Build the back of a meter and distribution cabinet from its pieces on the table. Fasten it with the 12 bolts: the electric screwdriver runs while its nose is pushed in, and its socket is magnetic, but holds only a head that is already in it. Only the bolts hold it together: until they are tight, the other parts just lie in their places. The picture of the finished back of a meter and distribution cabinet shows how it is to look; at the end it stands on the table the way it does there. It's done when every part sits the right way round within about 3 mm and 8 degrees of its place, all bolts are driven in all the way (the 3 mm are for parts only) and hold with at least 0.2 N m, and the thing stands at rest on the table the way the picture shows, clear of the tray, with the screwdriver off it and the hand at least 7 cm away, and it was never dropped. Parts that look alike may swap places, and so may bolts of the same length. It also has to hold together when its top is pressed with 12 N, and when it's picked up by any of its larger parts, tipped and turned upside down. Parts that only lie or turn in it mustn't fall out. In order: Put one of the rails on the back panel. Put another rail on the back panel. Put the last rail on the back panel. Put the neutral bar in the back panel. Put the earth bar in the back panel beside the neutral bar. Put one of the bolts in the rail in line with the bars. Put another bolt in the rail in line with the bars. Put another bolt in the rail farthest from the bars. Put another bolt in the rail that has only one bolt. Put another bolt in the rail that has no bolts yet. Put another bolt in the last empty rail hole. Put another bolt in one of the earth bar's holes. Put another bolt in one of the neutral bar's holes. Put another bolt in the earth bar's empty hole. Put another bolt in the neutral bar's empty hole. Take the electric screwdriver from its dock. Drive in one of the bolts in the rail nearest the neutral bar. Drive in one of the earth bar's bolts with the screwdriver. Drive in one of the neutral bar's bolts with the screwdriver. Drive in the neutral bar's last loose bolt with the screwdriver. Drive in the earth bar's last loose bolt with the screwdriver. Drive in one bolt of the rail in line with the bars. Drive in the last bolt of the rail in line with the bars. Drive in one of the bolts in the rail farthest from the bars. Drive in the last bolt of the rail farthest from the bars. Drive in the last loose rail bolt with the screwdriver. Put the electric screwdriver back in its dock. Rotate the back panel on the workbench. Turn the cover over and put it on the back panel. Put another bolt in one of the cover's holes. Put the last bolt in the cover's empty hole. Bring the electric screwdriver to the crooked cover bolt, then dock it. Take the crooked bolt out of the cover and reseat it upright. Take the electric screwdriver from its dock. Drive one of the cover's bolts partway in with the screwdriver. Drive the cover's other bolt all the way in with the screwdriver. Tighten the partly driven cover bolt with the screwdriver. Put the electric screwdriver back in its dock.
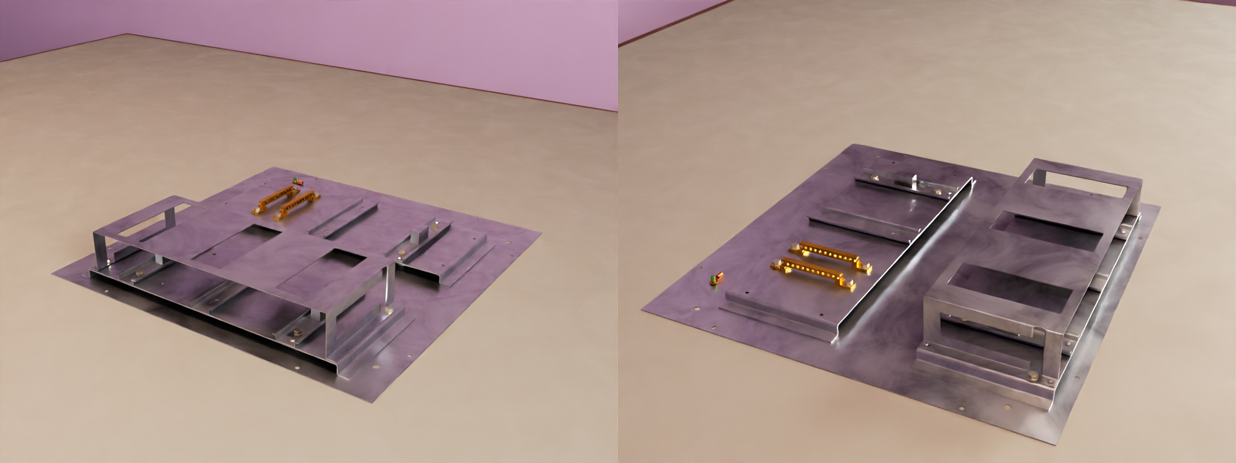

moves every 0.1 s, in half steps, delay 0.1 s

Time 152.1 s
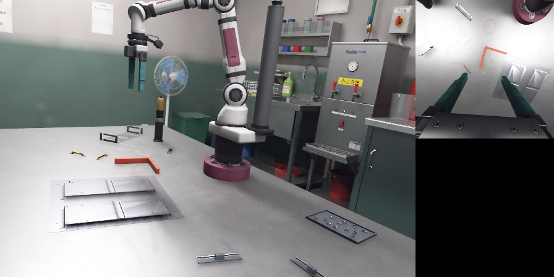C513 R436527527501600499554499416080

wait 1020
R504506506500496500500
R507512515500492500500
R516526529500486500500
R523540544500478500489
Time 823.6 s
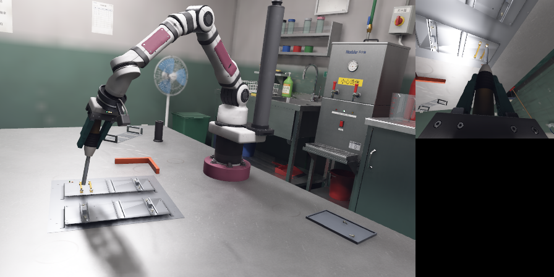C513 R421560458456586527426482435033

R500508498498508500500
R500510498498510500500
R500506498498508500500
R500504500
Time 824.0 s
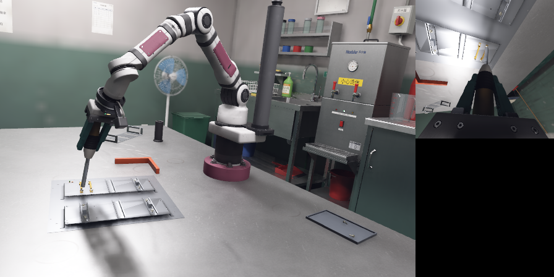C513 R421562458458586528423482439033

R500502500500502500500
hold
hold
hold
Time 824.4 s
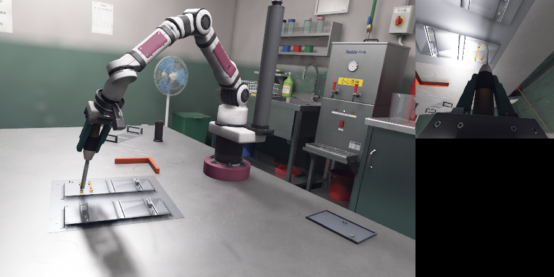C513 R421563458458586529421482441033

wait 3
R502500500500502500500
R502502502498504500500
R500502502498504500500
hold
hold
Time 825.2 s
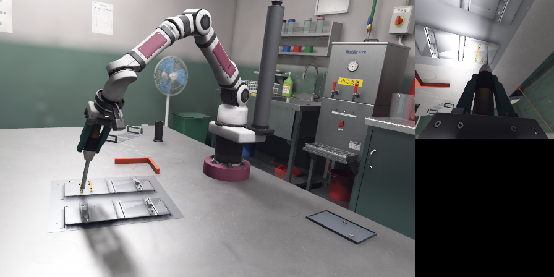C513 R421563459459586529420481443033

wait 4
R502498500500502500500
R502498500498508500500
R502498500498510498500
hold
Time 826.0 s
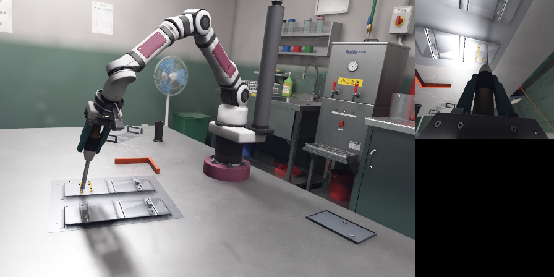C513 R421563459460587530418481445033

hold
hold
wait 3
R500498500500502500500
R500500500498506500500
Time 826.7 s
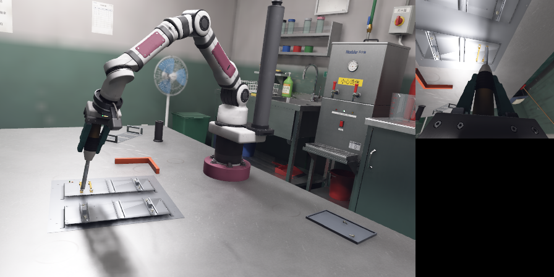C513 R421563459462587531417482447033

R502500500498512500500
hold
hold
hold
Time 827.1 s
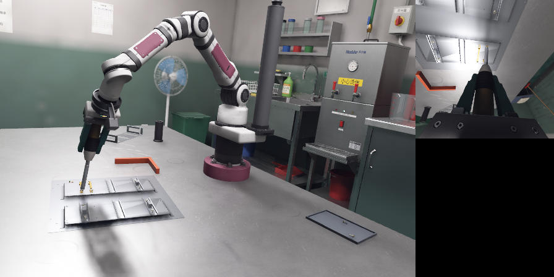C513 R422563459463587532414481452033

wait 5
R500500500
R500502500
R500502500
hold
R500502500
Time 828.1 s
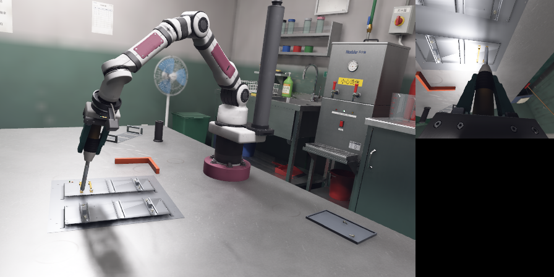C513 R422564459463587532414481452033

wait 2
R500504500
R500506500
R498508500
hold
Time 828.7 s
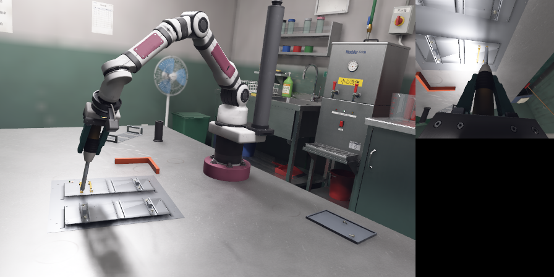C513 R422564459463587532414481452033

R500506500
R500504500
hold
hold
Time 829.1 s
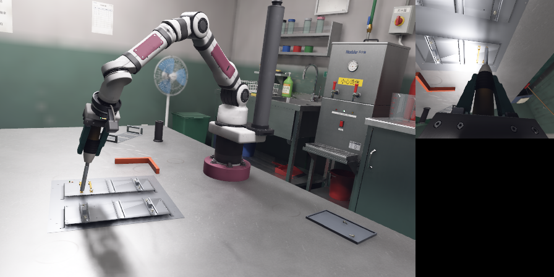C513 R421565459463587532414481452033

hold
hold
hold
hold
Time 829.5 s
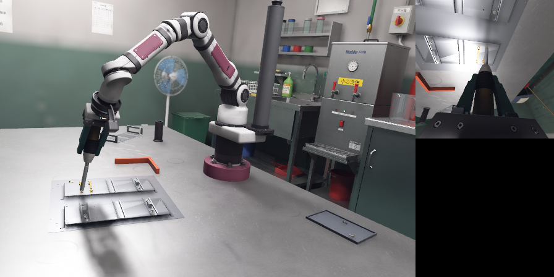C513 R421565459463587532414481452033

R498502498502500496500
R496500496506500494500
R494502496506500494500
R494502496507500492500
